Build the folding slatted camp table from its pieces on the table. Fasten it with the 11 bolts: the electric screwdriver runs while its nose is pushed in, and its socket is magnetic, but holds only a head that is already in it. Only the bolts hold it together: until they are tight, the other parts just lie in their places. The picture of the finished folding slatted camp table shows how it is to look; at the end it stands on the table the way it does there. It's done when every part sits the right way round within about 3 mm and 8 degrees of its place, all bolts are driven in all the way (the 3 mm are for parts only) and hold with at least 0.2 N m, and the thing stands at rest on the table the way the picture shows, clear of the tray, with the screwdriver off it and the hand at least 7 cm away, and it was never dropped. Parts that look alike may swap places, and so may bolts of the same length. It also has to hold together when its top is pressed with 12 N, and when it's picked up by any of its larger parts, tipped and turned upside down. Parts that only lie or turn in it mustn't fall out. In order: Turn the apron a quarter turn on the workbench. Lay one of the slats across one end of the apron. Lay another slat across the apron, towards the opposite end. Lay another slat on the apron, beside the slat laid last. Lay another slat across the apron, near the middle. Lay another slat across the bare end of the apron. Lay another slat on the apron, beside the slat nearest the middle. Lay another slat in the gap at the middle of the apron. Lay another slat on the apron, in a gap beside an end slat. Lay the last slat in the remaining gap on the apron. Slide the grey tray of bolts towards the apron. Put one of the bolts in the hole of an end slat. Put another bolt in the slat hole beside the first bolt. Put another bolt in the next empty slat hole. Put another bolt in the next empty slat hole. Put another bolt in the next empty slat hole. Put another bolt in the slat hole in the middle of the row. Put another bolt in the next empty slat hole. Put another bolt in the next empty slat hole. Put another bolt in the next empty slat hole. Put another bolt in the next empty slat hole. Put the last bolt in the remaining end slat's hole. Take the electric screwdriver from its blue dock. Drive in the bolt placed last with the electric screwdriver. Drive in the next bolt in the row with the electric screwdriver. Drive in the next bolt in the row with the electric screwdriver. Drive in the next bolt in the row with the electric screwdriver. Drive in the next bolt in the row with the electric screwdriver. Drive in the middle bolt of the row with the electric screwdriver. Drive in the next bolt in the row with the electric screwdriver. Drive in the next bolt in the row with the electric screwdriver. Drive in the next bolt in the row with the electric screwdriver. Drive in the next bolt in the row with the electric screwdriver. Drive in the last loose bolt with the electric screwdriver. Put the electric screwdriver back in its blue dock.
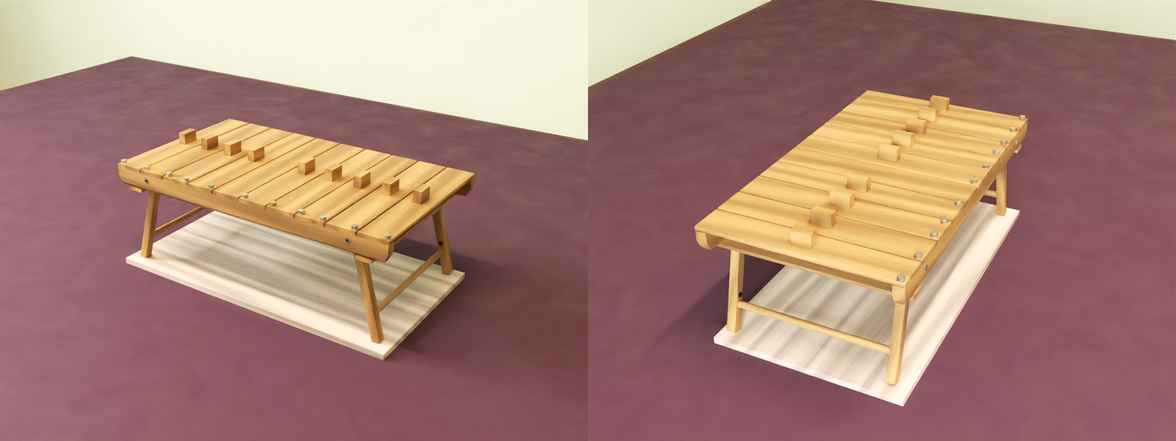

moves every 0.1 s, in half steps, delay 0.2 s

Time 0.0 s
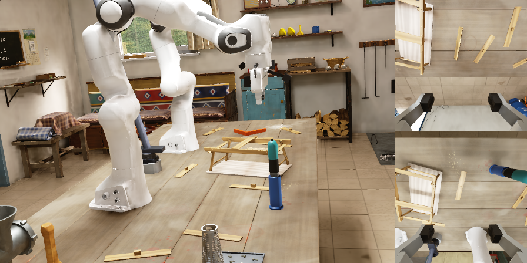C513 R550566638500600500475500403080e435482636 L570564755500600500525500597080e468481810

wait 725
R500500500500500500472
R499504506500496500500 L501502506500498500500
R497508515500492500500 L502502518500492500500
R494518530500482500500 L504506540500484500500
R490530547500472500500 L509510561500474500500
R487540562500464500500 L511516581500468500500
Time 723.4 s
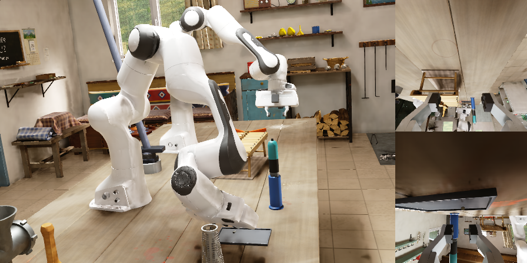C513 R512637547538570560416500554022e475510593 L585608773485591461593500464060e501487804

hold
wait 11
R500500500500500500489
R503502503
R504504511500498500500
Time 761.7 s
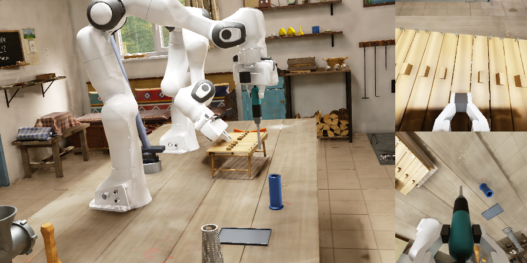C513 R546561631500600499551499414031e428481634 L525616707570569481474500403000e490487785

R484498596
R485502591502498500500
R489514572
R492530551
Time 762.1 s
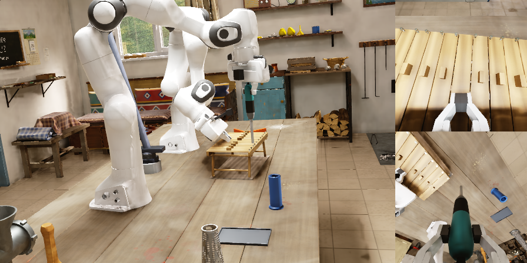C513 R542561652500600499551499414031e427481635 L525616707570569481474500403000e490487785

R497536525
R498528511
R500514500
hold
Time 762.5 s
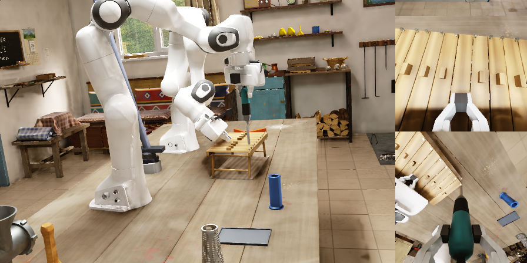C513 R540566666500600500551500414031e428481636 L525616707570569481474500403000e490487785

hold
hold
hold
hold
hold
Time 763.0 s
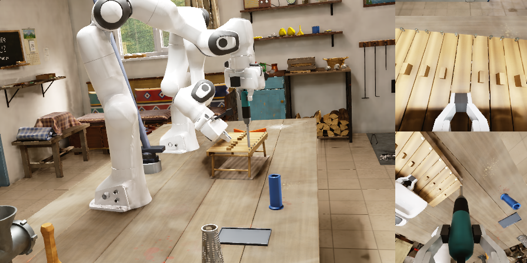C513 R540568666500600500551500414031e429481637 L525616707570569481474500403000e490487785

hold
hold
hold
hold
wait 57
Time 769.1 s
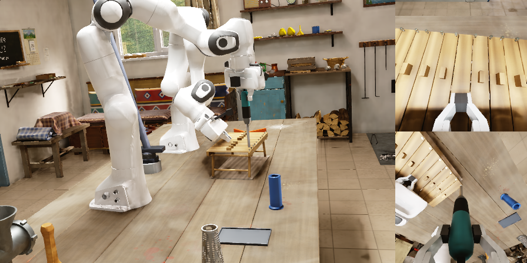C513 R540568666500600500551500414031e429481637 L525616707570569481474500403000e490487785

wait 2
R500500500
R500502500
R500506500
R500506500
R500506500
R500506500
R500508500
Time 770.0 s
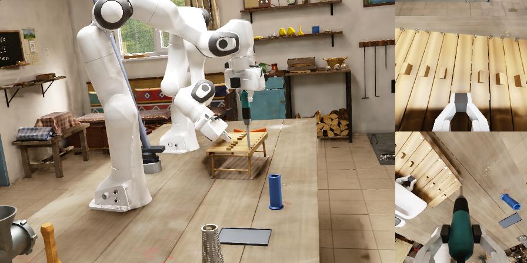C513 R540569666500600500551500414031e429481637 L525616707570569481474500403000e490487785

R500508500
R498510500
R498512500
R498514500
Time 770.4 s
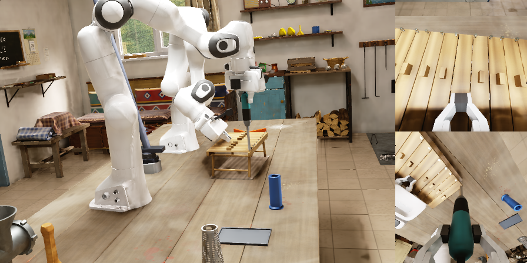C513 R540570666500600500551500414031e430481637 L525616707570569481474500403000e490487785

R500512498
R500512498
R500512500
hold
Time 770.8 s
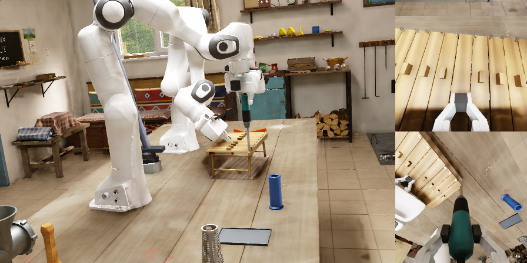C513 R540572666500600499551499414031e430481637 L525616707570569481474500403000e490487785

hold
hold
hold
hold
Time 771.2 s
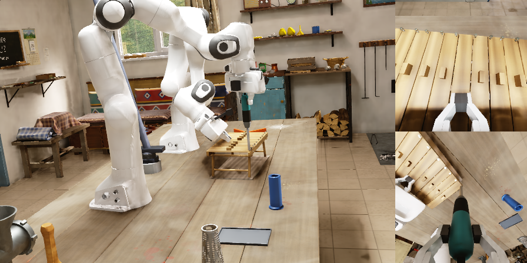C513 R540572666500600499551500414031e431481637 L525616707570569481474500403000e490487785

hold
R500512500
hold
hold
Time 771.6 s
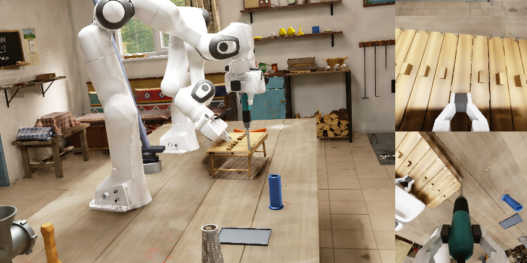C513 R540572666500600499551500414031e431481637 L525616707570569481474500403000e490487785

hold
hold
hold
R500510498
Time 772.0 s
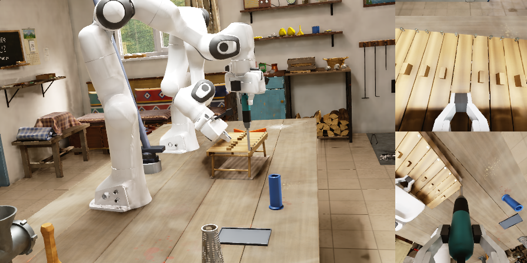C513 R540572666500600499551500414031e431481637 L525616707570569481474500403000e490487785

hold
hold
R498510500
hold
